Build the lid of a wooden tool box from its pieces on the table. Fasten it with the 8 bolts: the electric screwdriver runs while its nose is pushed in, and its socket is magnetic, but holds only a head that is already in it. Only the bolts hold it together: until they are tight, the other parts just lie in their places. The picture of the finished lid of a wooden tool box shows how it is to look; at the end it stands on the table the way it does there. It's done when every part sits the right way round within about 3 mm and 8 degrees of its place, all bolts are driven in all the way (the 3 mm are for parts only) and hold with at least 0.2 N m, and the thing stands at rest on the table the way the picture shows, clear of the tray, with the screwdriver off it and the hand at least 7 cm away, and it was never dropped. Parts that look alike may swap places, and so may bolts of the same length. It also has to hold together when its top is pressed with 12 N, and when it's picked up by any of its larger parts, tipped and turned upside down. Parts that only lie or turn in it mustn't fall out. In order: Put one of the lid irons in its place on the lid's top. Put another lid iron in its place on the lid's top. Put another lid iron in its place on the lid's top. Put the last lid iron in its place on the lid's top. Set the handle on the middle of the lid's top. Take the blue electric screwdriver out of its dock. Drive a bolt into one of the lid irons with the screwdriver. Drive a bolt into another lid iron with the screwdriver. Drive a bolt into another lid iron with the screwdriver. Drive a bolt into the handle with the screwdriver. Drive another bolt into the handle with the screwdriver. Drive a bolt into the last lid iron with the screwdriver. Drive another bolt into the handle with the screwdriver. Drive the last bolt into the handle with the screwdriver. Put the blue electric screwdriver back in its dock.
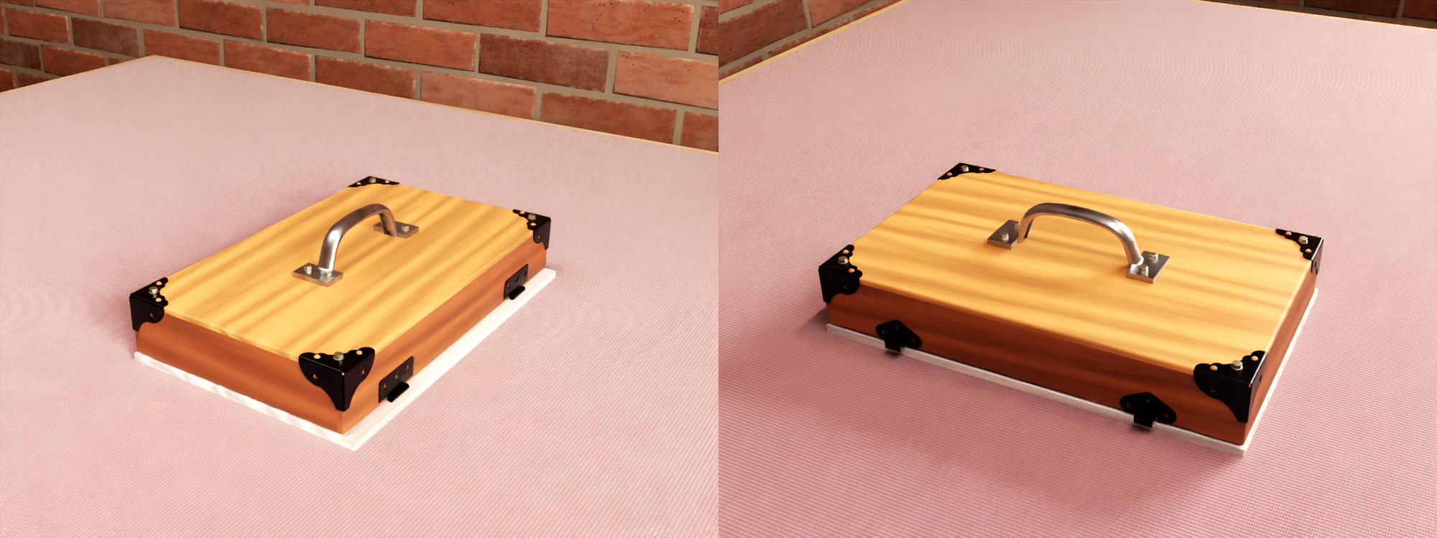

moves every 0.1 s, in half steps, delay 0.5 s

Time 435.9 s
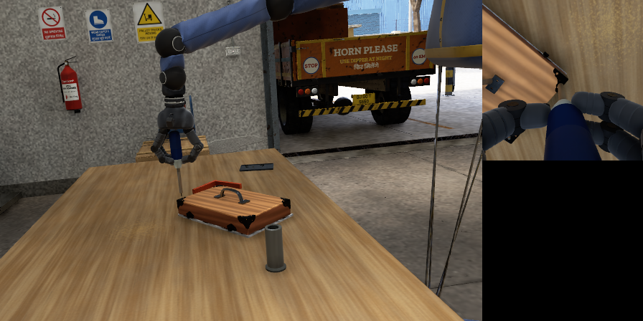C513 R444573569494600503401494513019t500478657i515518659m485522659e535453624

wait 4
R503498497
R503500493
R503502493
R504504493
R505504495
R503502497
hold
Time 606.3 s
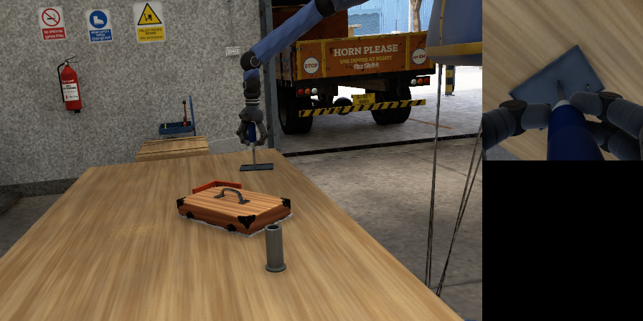C513 R505590704495600504427494568017t500479657i515516659m485522659e596444729

R482496492
R488496493
R497494497
R504488501
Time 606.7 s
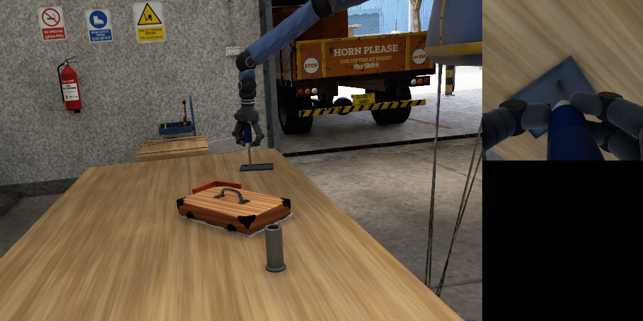C513 R500590702495600504427494568017t500479657i515516659m485522659e592445726

R509484504
R512482506
R514484507
R512488506
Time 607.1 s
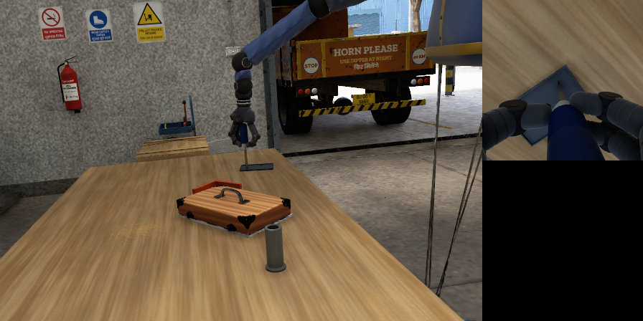C513 R496590700495600504427494568017t500479657i515516659m485522659e589445724

R504492501
hold
hold
hold
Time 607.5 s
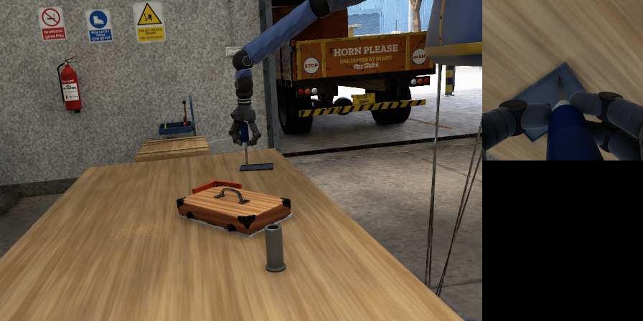C513 R498589701494600504427493569017t500479657i515516659m485522659e591444725

hold
hold
hold
hold
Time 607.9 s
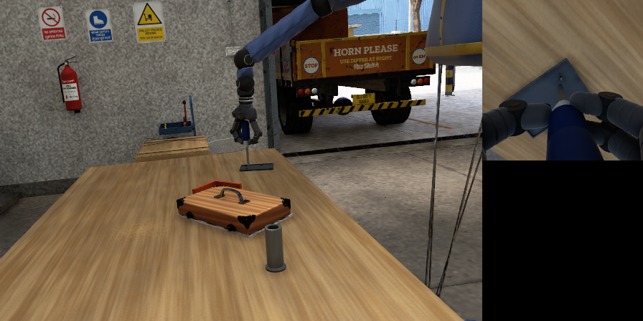C513 R499588702494600504427493568017t500479657i515516659m485522659e592444726

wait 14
R495494497
R485496495m500482490
R477500491
R477504489
R484506493i500494497
R497506497
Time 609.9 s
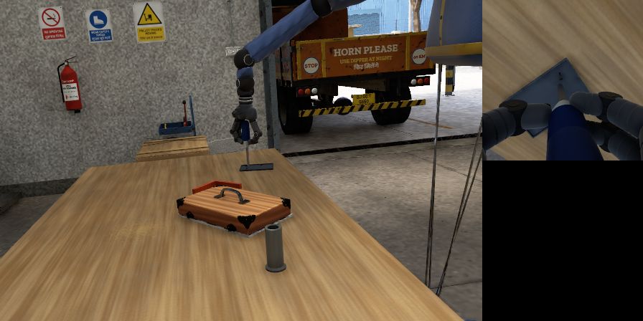C513 R499588702494600504427493568017t500479657i515516659m485522659e592444726

R507504496e493504496
R512498497
R514494497
R511492495
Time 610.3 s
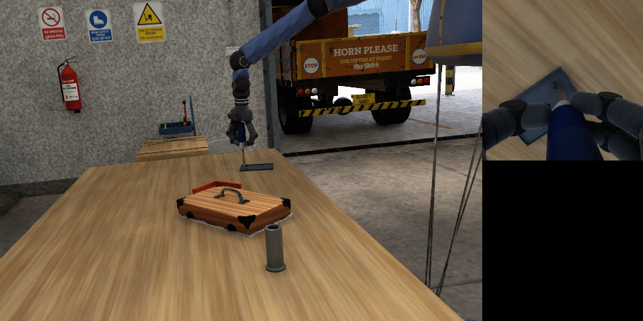C513 R494589701495600504427494568017t500479657i515516659m485522659e588445723

R507492496
R504486499
R507482503
R513480503
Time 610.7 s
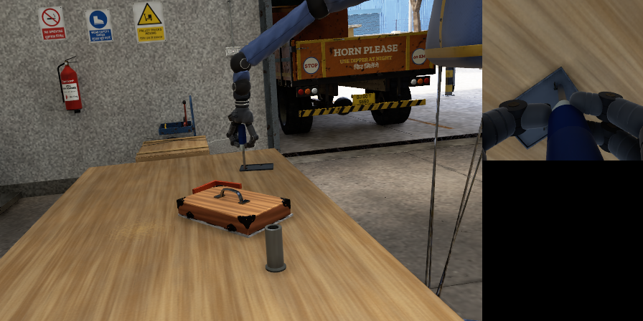C513 R495591701494600504427493569017t500479657i515516659m485522659e588445723

R519484502
R520488499
R514492499
hold
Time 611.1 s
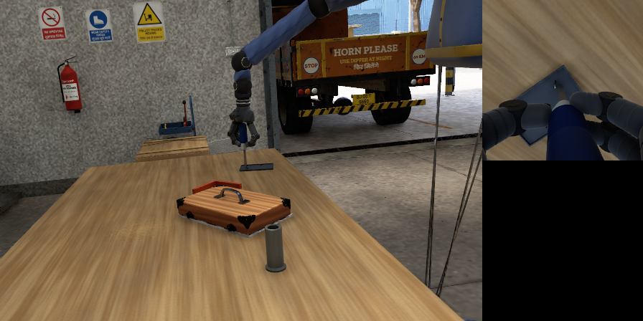C513 R496590701494600504427493568017t500479657i515516659m485522659e589445724

hold
hold
hold
hold
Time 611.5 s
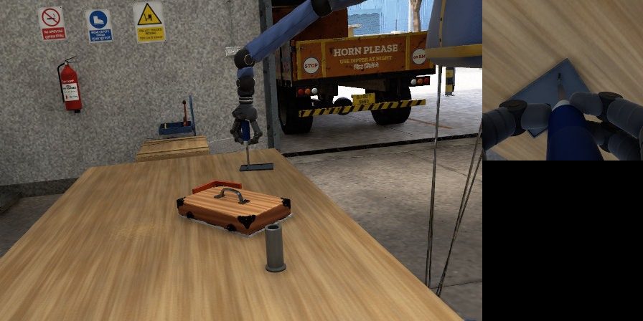C513 R499588702494600504427493568017t500479657i515516659m485522659e592443726

hold
hold
hold
hold
hold
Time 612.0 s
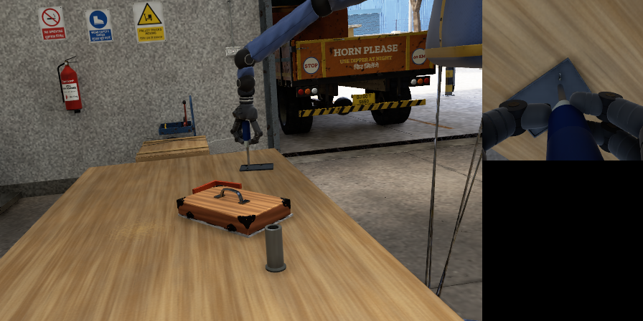C513 R499588702494600504427493568017t500479657i515516659m485522659e593443726

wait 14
R499496494
R493498489
R493502487
R495504489
R496504491
R499500494
R501498498
hold
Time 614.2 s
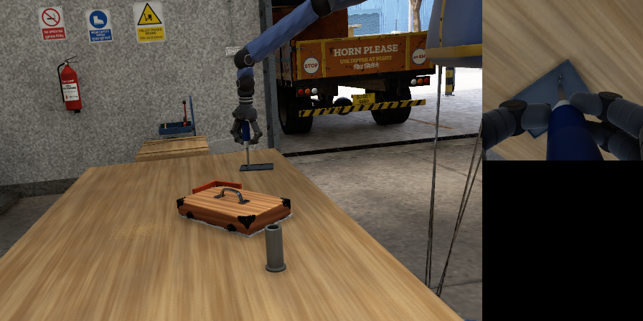C513 R499588701494600504427493568017t500479657i515516659m485522659e592444726

R497496497
R490496494
R486496491
R481496490
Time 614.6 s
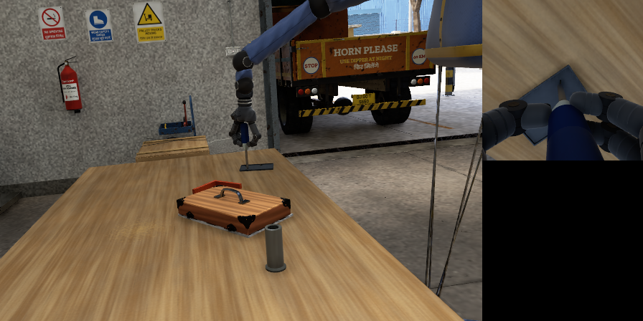C513 R498590700495600504427494568017t500479657i515516659m485522659e590445724

R481494490e475504479
R484494491
R488494493
hold
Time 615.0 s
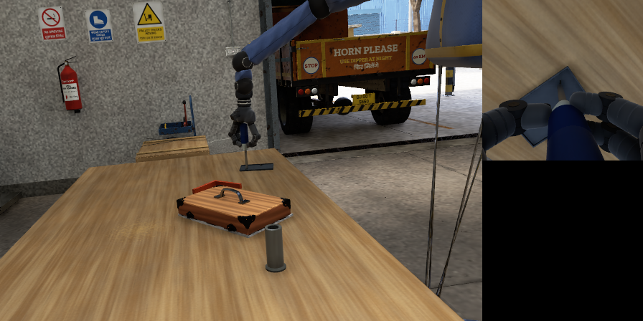C513 R496590699494600504427493568017t500479657i515516659m485522659e589446724

R502488500
R507482503
R510480506
R512484509
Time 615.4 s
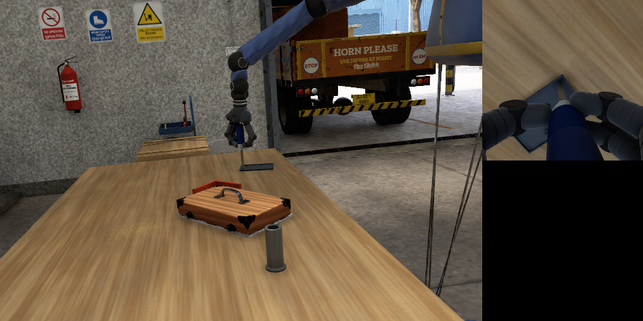C513 R492590698495600504427494568017t500479657i515516659m485522659e585445721

R512488507
hold
hold
hold
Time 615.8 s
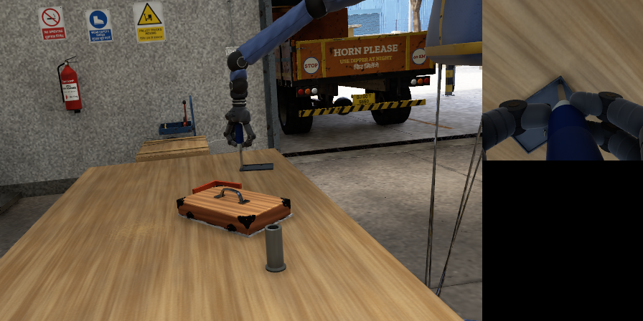C513 R492589698494600504427493568017t500479657i515516659m485522659e586445721

hold
hold
hold
hold
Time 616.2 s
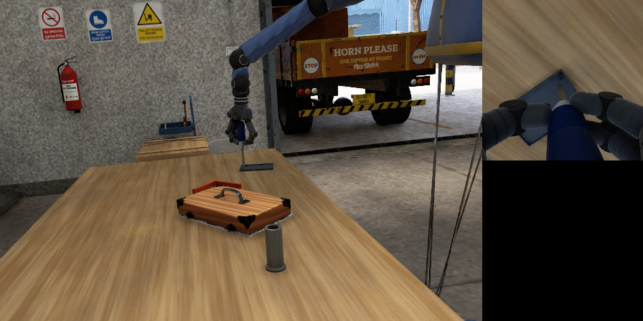C513 R494587700494600504427493568017t500479657i515516659m485522659e588444723

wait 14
R504494499499500502500
R507494504495498505500
R513496511488496511500
R521496518482494519500
R528500522475490524500
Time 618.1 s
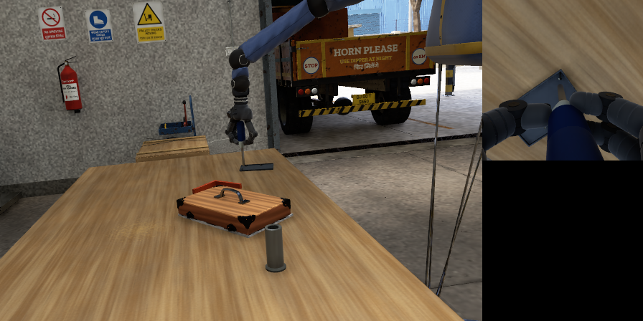C513 R494587700494600504427493568017t500479657i515516659m485522659e588444723

R532504530470488530500e606518558
R532506530467488534500
R532508532467488536500
R530510530467490536500
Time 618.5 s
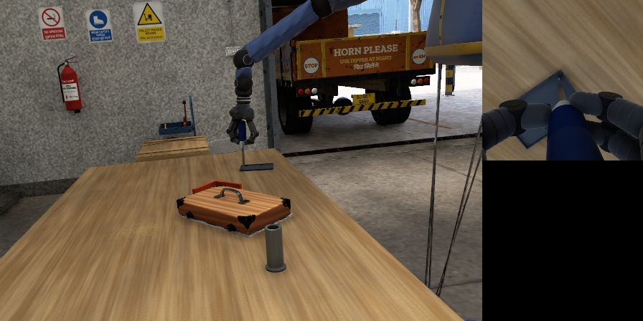C513 R495588701489599498426493567017t500479657i515516659m485522659e593444726

R527516529467490536500
R527520529468490538500
R527522529468490538500e542556503
R526524525471490535500
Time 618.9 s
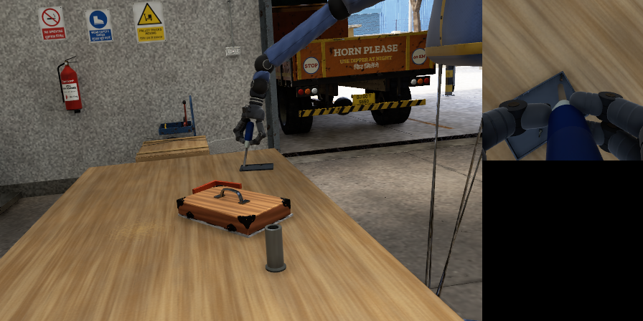C513 R500590707470592475422491563017t500479657i515516659m485522659e615447739

R521526520475492534500e511572485
R518526514478494530500m500483491
R514522509483496523500
R511518504489498515500
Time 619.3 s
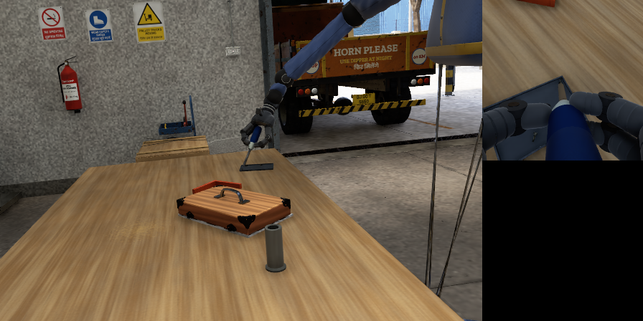C513 R505593713451573453421485559017t500479657i515516659m485522659e632455744

R506510501
R504502499
R501498498500502502500
hold
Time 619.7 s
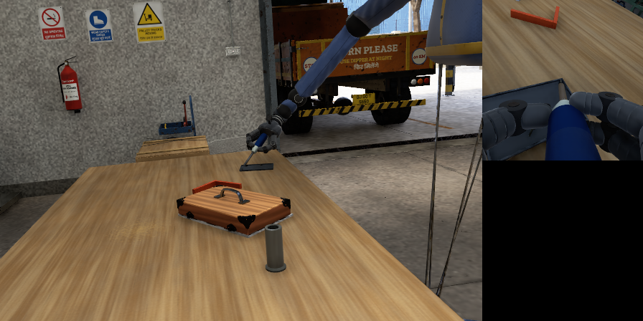C513 R508599717441552438421479557017t500479657i515516659m485522659e636467742

R502496500500500500500
hold
hold
hold
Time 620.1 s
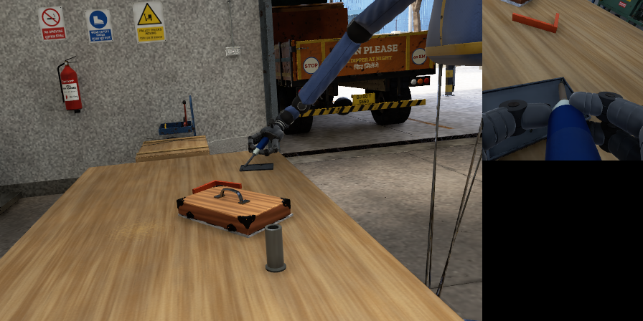C513 R509601717439547436422477558017t500479657i515516659m485522659e637474740

hold
hold
hold
hold
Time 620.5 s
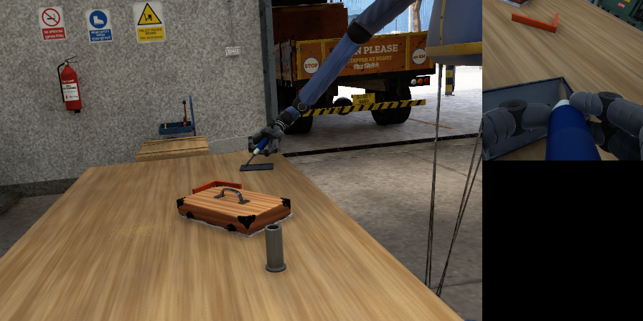C513 R509602717439546436422477558017t500479657i515516659m485522659e637475740

Rt500513493
hold
Ri500495498
R501494496
R499496494
R496498493
R496498493
R496498493
R496498493
R498498492
R499498494
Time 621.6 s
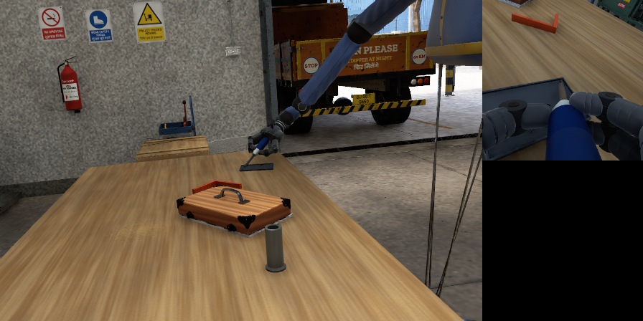C513 R508602717439546436422477558017t500479657i515516659m485522659e636475740

R499496494
hold
R499494496
R499496496
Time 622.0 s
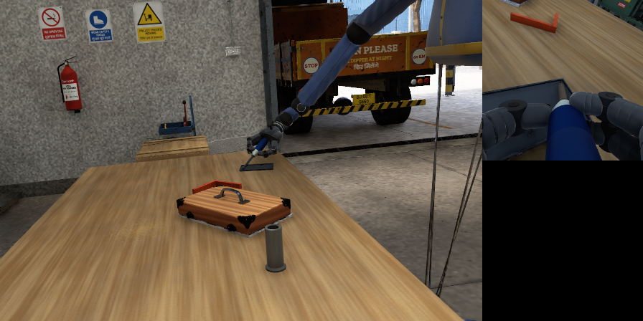C513 R507603716439546436422477558017t500479657i515516659m485522659e635476739

R499496496
hold
hold
R501494496
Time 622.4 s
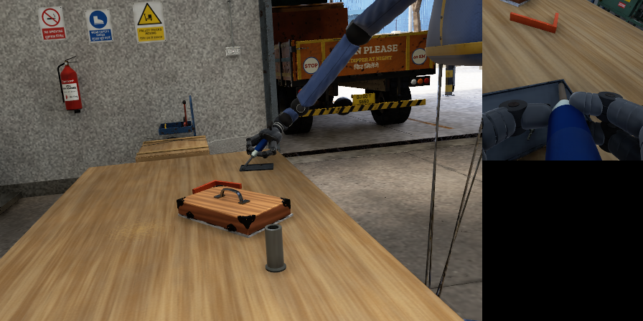C513 R507603715439546436422477558017t500479657i515516659m485522659e635476739

hold
hold
hold
hold
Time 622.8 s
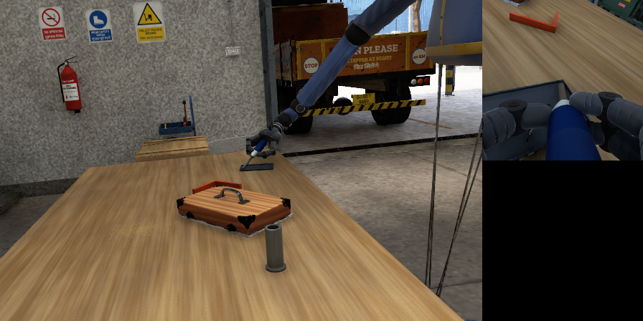C513 R506603715439546436422477558017t500479657i515516659m485522659e635477739

hold
R501496498
hold
hold
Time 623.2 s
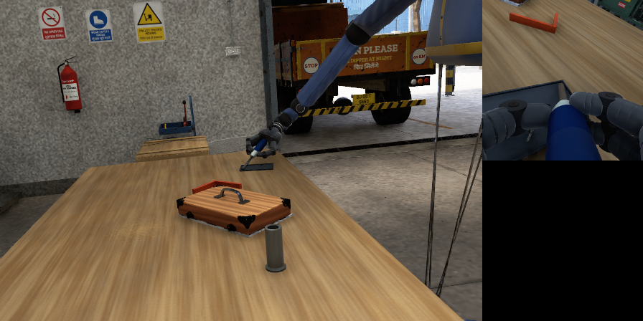C513 R506603714439546436422477558017t500479657i515516659m485522659e635476739

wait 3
R500494498494506491500
R500494498485514479500
R500494498480518474500
R500494498478518474500
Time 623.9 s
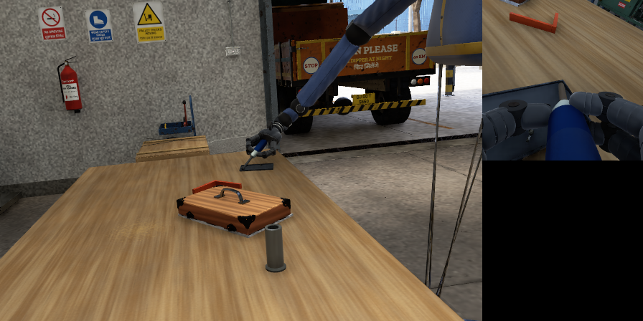C513 R506603714439546436422477558017t500479657i515516659m485522659e635477739

R500494498478518474500
R500494498480518474500
R500494498486512483500
R500494498494504493500
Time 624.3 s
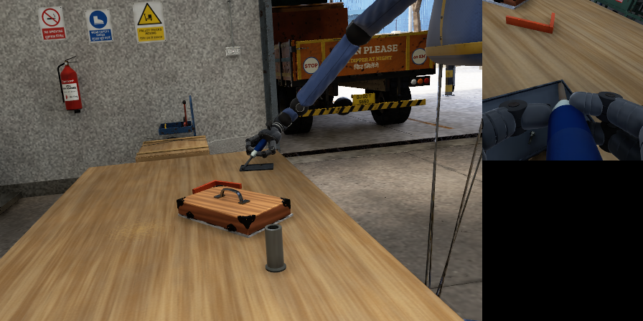C513 R506603714439547436424486563017t500479657i515516659m485522659e635477739

R501496498
R501496498502500500500
hold
hold
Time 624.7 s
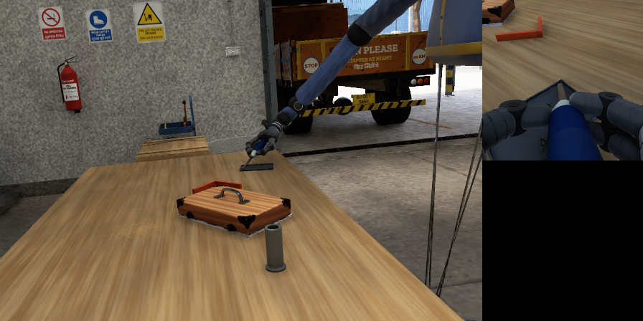C513 R506603714440548437433512573017t500479657i515516659m485522659e637478739

hold
hold
hold
hold
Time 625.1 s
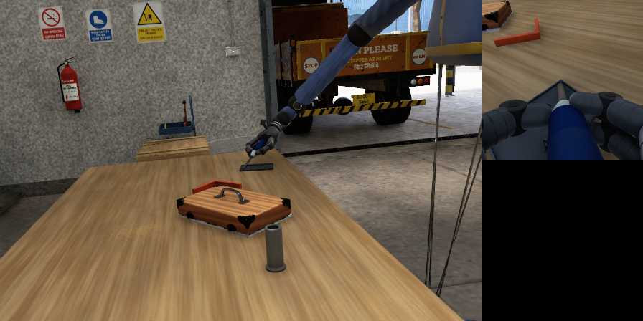C513 R506603714440548436434516574017t500479657i515516659m485522659e637478739

hold
R501494498502498501500
R501494498511492514500
R500496498522484526500
R502496500527480529500
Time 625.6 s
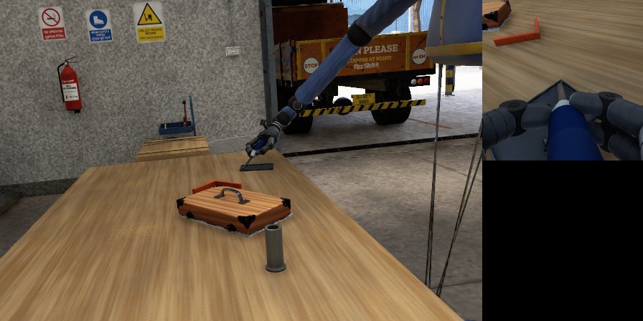C513 R506603714440549436434516574017t500479657i515516659m485522659e637478739

R500496500528478531500
R501496498528478531500
R503498497525480529500
R503496497517488519500
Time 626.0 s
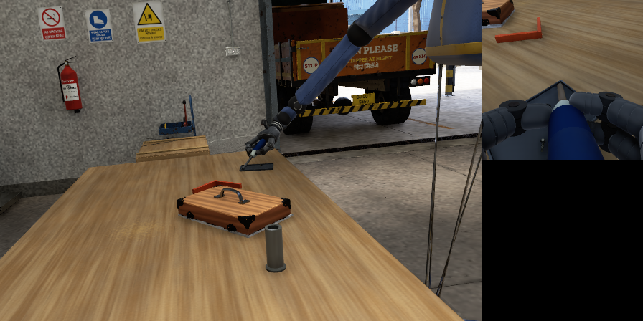C513 R506603714439548436431507572017t500479657i515516659m485522659e637478739

R501496498
hold
hold
hold
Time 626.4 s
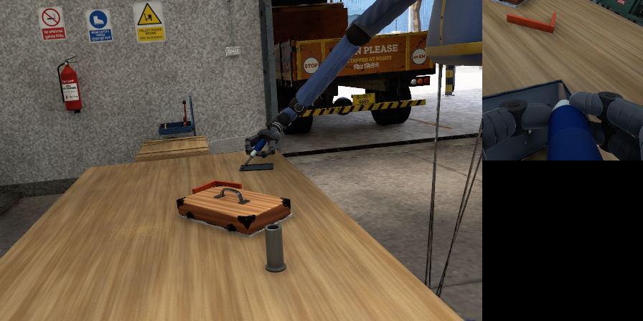C513 R506603715439547436422477558017t500479657i515516659m485522659e635477738

hold
hold
hold
hold
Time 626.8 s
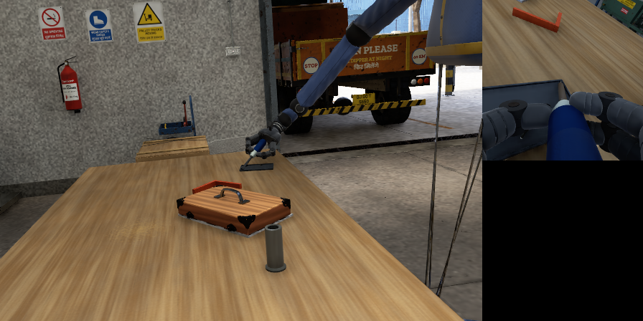C513 R506603715439546436421470554017t500479657i515516659m485522659e635477738

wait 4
R501496498506496507500
R501496498517486519500
R503496497525480527500
R503496497528478531500
R501496498528478533500
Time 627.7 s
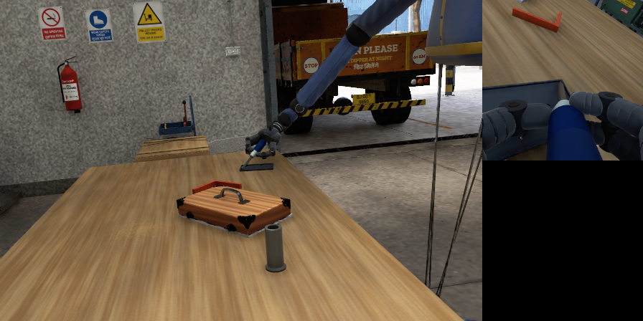C513 R506603715439546436421470554017t500479657i515516659m485522659e635478738

R501496498528480531500
R503496497522484524500
R503496497
hold
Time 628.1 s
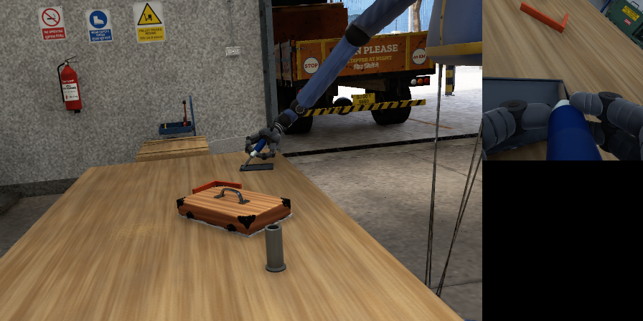C513 R506603715439545435422455543017t500479657i515516659m485522659e634478738

hold
hold
hold
hold
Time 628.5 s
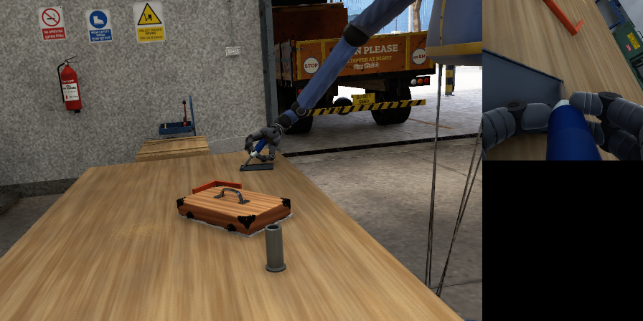C513 R506604715438544435429433521017t500479657i515516659m485522659e632478737

hold
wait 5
R503496495
hold
hold
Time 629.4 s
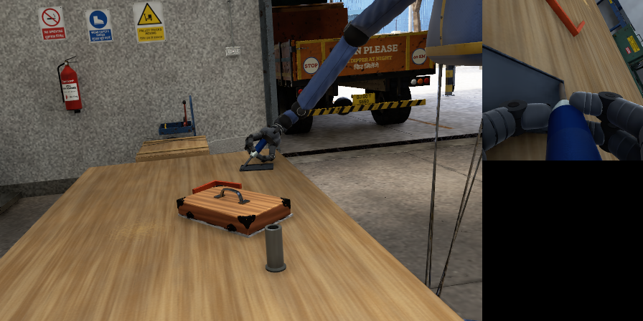C513 R506604715438544434430432521017t500479657i515516659m485522659e632478737

hold
hold
hold
hold
hold
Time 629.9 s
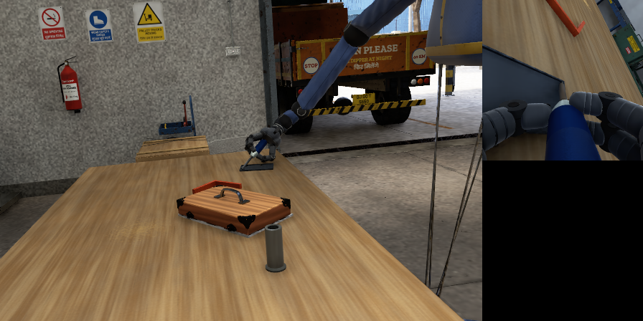C513 R506604715438544435430432521017t500479657i515516659m485522659e632478737

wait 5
R501494498497504495500
R501494498486512483500
R501494496477518472500
R501494496474520469500
R499492496474522467500e498508499
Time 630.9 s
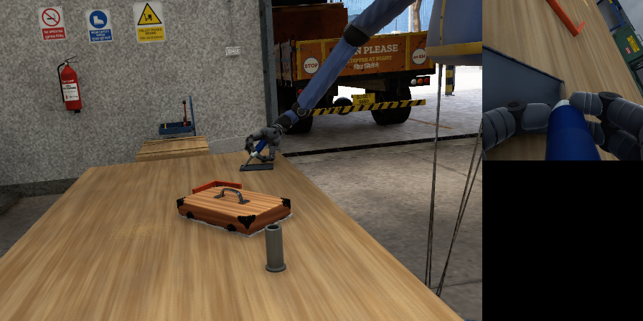C513 R506604715438544435430432521017t500479657i515516659m485522659e632478737

R500492498474522467500
R500494498480516474500
R501496498491508488500
hold
